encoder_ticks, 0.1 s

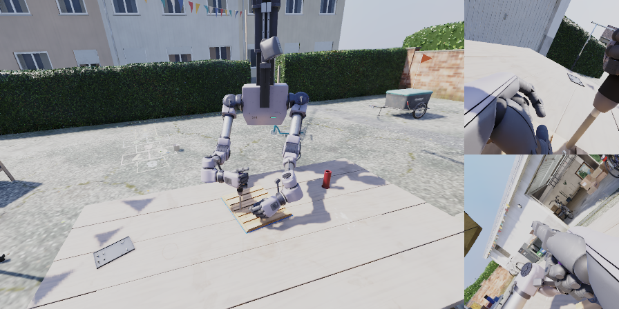R joints 29 7 80 96 -80 18, 561 -55 231, -45 89 3, 89 45 5, 0, tips 65 95 80, 21 35 64, 5 32 59, -11 30 56, -27 40 69. L joints 38 -11 54 58 -64 -9, 629 -58 69, -25 -84 -49, -94 33 -7, 3, tips 15 -34 108, 22 -59 109, 5 -43 74, -11 -40 66, -27 -38 59. Torso joints 407. Base. Camera 1458 0 734, -90 -15 -41, -14 99 -5
2383,2127,2963,3145,1134,2255,0,65,95,80,21,35,64,5,32,59,-11,30,56,-27,40,69,2478,1926,2660,2705,1324,1945,3,15,-34,108,22,-59,109,5,-43,74,-11,-40,66,-27,-38,59,407,0,0,2048

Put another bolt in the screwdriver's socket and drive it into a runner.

2385,2129,2986,3139,1135,2279,0,64,96,80,21,37,61,5,36,56,-11,31,54,-28,41,68,2479,1926,2657,2705,1325,1945,3,16,-34,108,22,-59,109,5,-44,74,-11,-40,66,-27,-38,59,407,0,0,2048
